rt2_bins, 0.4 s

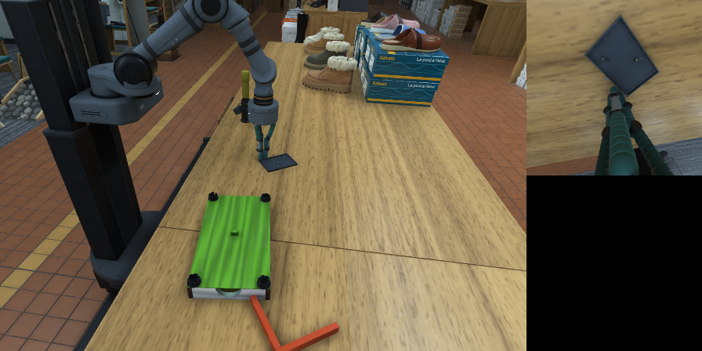R 563 5 13, 0 0 -100, 55 -83 0, 6. Base. Camera 695 -981 610, -11 82 -57, 99 14 2

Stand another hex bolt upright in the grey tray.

0 128 128 128 128 128 128 222 128 128 128
